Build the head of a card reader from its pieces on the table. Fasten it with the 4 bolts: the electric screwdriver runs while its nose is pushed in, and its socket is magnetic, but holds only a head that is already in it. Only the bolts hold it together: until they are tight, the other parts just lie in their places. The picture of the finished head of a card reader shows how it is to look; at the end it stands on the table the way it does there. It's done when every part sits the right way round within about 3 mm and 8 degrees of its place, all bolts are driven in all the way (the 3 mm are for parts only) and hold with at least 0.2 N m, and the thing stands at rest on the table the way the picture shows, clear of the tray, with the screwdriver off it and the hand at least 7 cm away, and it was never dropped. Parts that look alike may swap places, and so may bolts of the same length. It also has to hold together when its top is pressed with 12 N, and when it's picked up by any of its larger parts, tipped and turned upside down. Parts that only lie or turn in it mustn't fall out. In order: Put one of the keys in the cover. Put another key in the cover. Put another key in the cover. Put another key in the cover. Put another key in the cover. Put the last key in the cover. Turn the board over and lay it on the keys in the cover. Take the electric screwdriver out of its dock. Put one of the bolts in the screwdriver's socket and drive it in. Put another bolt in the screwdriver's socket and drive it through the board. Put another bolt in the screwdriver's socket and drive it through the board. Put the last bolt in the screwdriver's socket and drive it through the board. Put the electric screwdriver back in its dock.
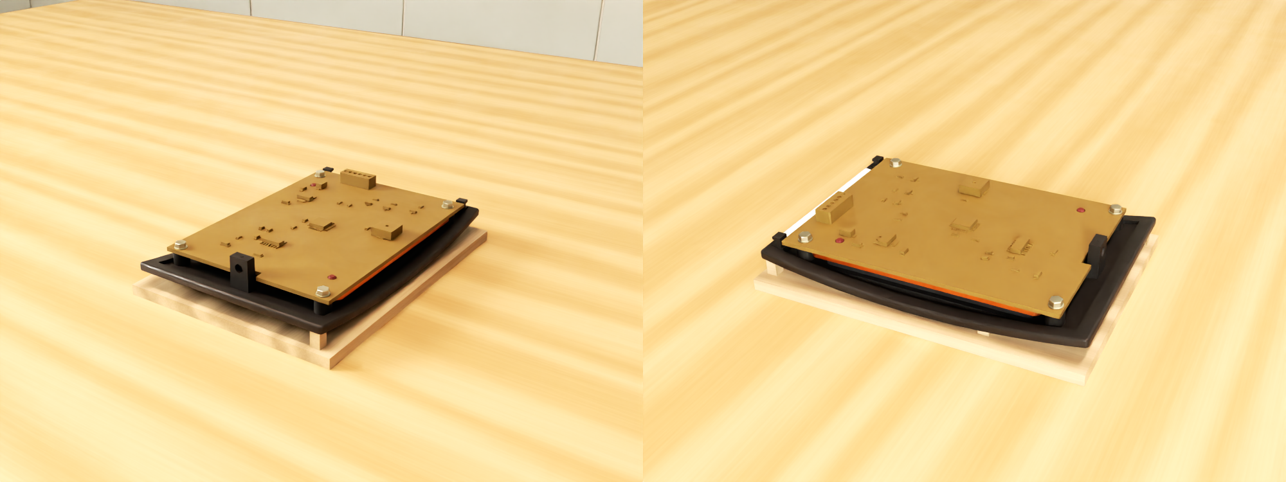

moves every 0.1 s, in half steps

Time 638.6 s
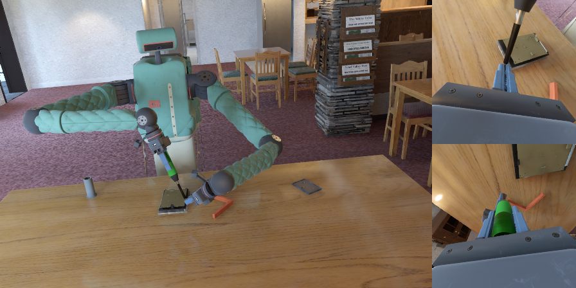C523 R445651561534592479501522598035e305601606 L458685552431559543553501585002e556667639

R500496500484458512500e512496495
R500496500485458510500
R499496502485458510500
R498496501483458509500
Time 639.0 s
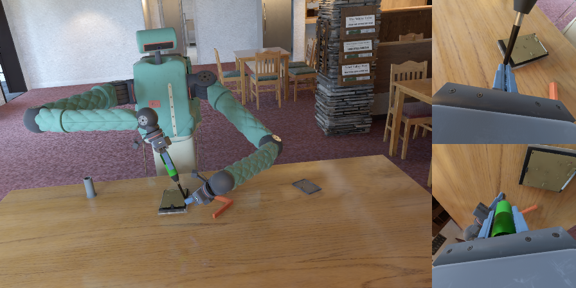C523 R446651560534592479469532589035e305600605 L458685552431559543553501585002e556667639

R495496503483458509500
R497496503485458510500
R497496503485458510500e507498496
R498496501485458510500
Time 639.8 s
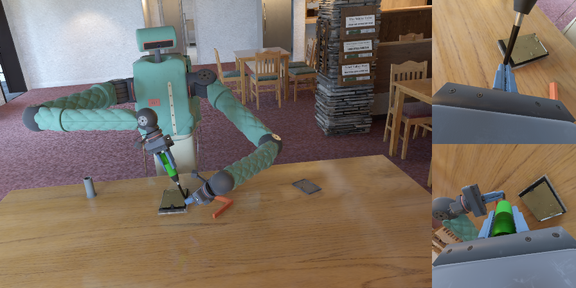C523 R445651560534592479420540545035e305598606 L458685552431559543553501585001e556666639

hold
hold
hold
hold
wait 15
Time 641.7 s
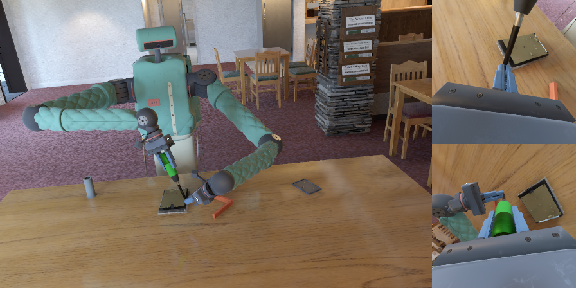C523 R445651561534592479419539542035e305598606 L458685552431559543553501585002e556666639

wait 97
L498498501500500500514
L498498501500500500512
hold
hold
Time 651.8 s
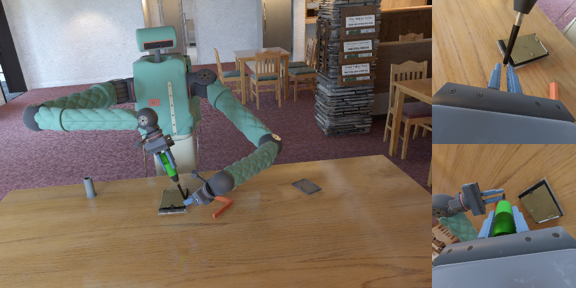C523 R445651560533592479418539543035e305597606 L458685552431559543553501585014e556666639

hold
R497492503
R494488505
R495480515502500501500 L499494502
R496474528503500505500 L502492501
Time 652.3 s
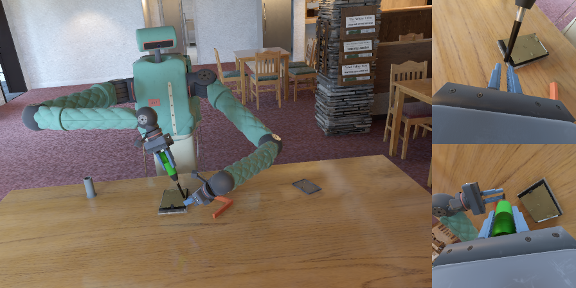C523 R445650561533592480418539543035e305597606 L458685552431559543553501585014e556666639

R502474551505500510500 L503488505498502499500
R510482572508500515500 L498484514499502498496
R513492583511500518500 L483484537497504497500
R514498592515500521500e546480485 L465490561497508497496
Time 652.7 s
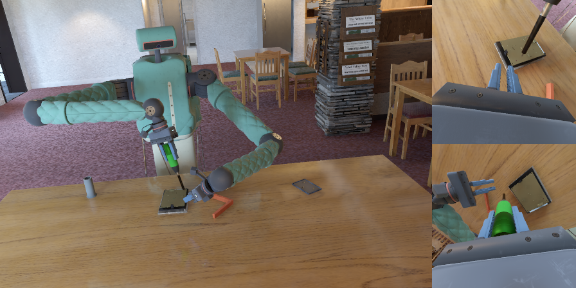C523 R446647575523596485415527545035e310591604 L457683555433560543555501584014e557665640

R515504590515500521500 L453500576497508495505
R514510592515500521500 L445506582497510495500
R513516583513500519500 L445510582495510494500
R514528579511500518500e556502481 L445518582495510494500e493516508
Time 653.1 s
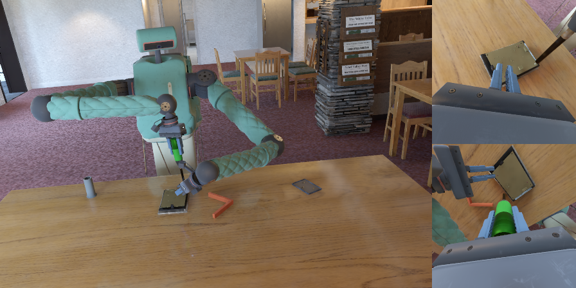C523 R450650594508600495412509547035e320587601 L446684572438564546561501580009e559669644

R510534557509500513500 L451526575497508495500
R508536538505500510500 L455532568497508495500
R503530518 L464530550499508498500
R500516506502500501500 L478522531
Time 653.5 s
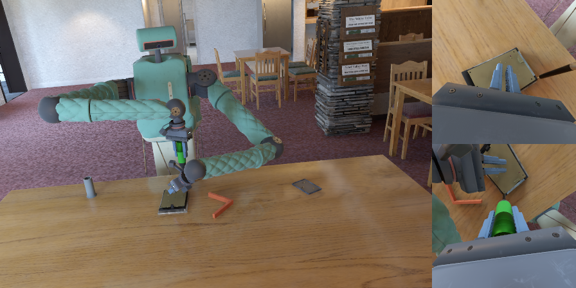C523 R452658602500600499412500547035e327589599 L437691586443567548565501576009e558673646

R499506502 L489510517500502500503
L496502507498502499503
R499496504 L499496502498500499503
L499496502500500500497
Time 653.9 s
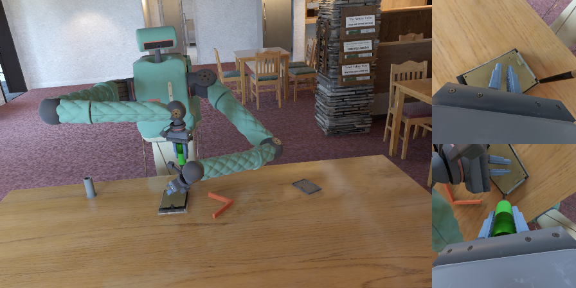C523 R452659602500600500412500547035e327590599 L436693588444567548566501575012e558674647

hold
L498498501501500498497
L498498501501500498497
L498496501500500500500
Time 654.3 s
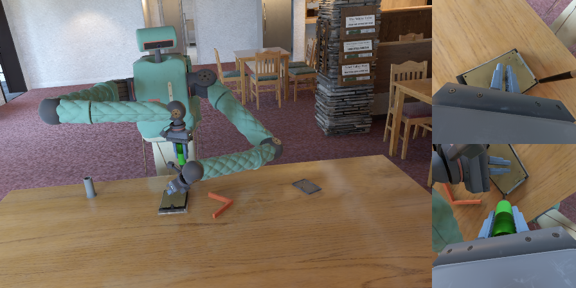C523 R452659602500600500412500547035e327590599 L436693588444567549566500575007e558673646

hold
hold
hold
hold
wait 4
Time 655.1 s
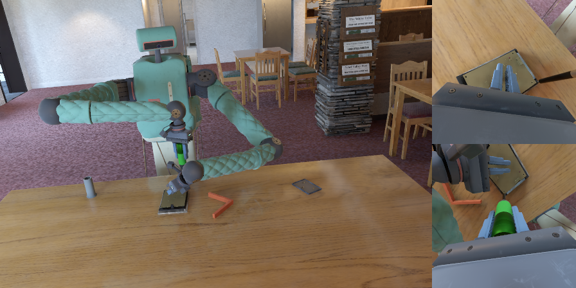C523 R452659602500600500412500547035e327590599 L436693588444567549566501575007e558674646

hold
hold
hold
hold
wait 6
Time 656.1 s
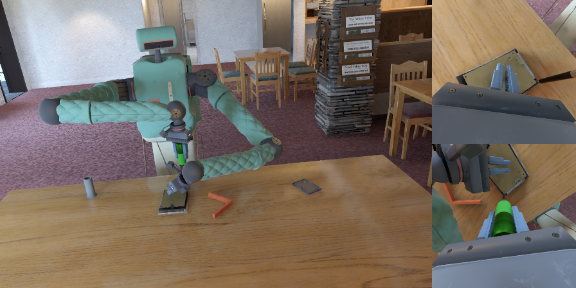C523 R452659602500600500412500547035e327590599 L436693588444567549566501575007e558674646

hold
hold
hold
hold
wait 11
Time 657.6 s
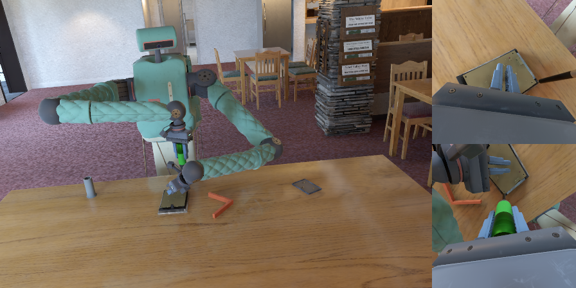C523 R452659602500600500412500547035e327590599 L436693588444567549566501575007e558674646

hold
hold
hold
hold
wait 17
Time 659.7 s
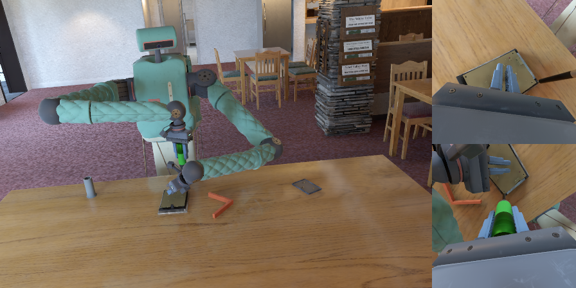C523 R452659602500600500412500547035e327590599 L436693588444567549566501575007e558674646

hold
hold
hold
hold
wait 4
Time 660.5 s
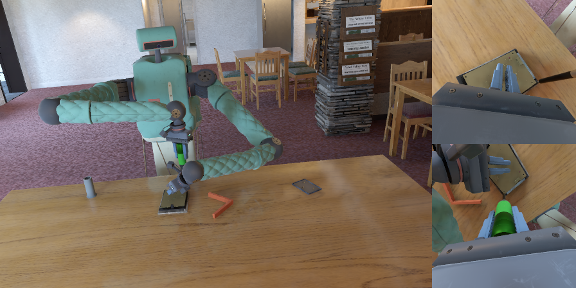C523 R452659602500600500412500547035e327590599 L436693588444567549566501575007e558674646

hold
hold
hold
hold
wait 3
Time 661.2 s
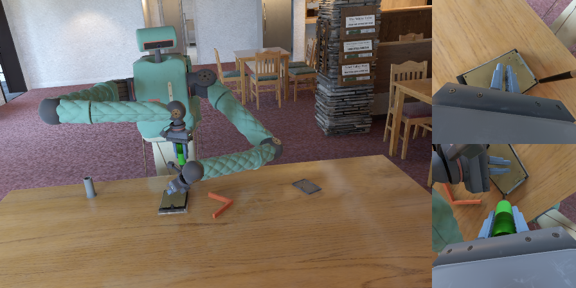C523 R452659602500600500412500547035e327590599 L436693588444567549566501575007e558674646

hold
hold
hold
hold
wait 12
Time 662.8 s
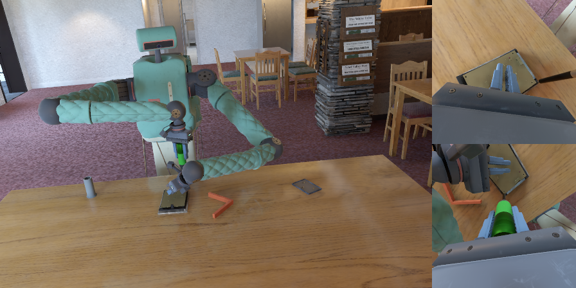C523 R452659602500600500412500547035e327590599 L436693588444567549566501575007e558674646

hold
hold
hold
hold
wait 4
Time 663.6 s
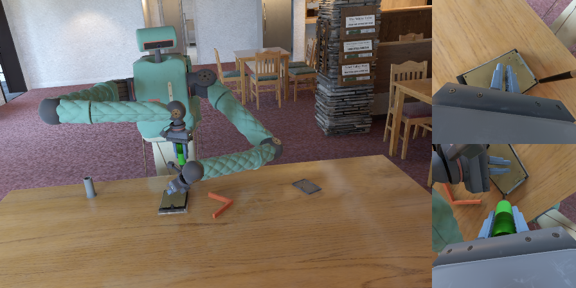C523 R452659602500600500412500547035e327590599 L436693588444567549566501575007e558674646

hold
hold
hold
hold
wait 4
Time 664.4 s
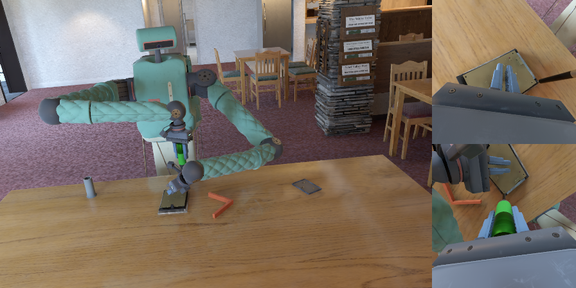C523 R452659602500600500412500547035e327590599 L436693588444567549566501575007e558674646

hold
hold
hold
hold
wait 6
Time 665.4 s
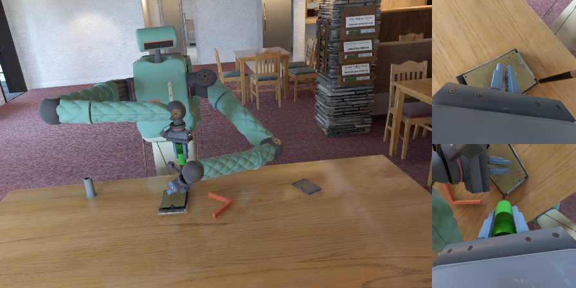C523 R452659602500600500412500547035e327590599 L436693588444567549566501575007e558674646

hold
hold
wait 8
R496498501
R493502496
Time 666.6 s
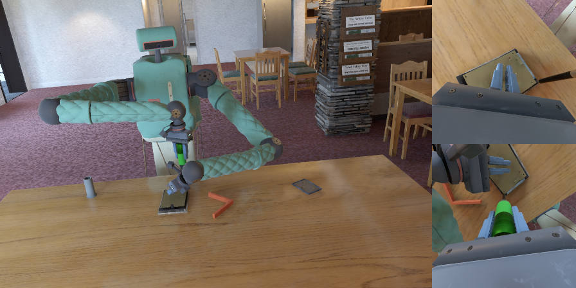C523 R452659602500600500412500547035e327590599 L436693588444567549566501575007e558674646

R493506496
R494510498
R498510501
R499506502
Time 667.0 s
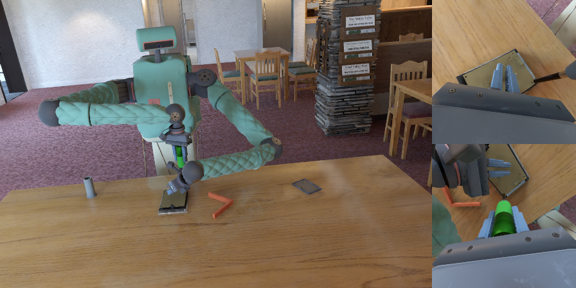C523 R451662601500600500412500547035e326592599 L436693588444567549566501575007e558674646

R500500500
R498498499
R498496499
hold
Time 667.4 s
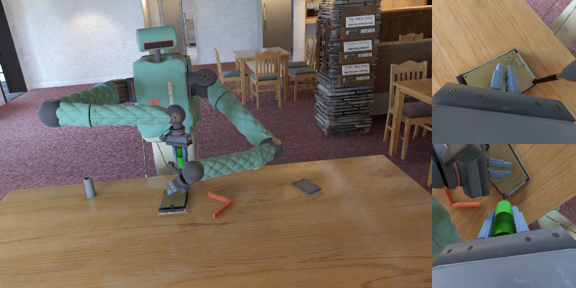C523 R451663601500600500412500547035e326593599 L436693588444567549566501575007e558674646

R499496504
R500498506
R498498506
hold
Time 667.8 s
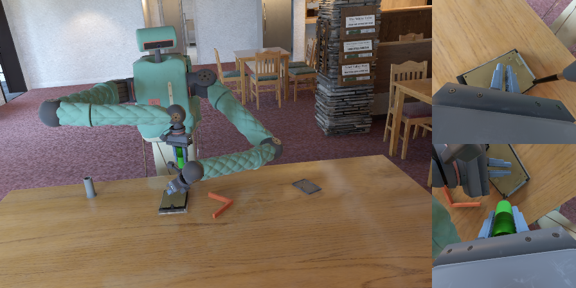C523 R451663601500600500412500547035e327592599 L436693588444567549566501575007e558674646

R495498503
R496498501
R496498499
R498498499
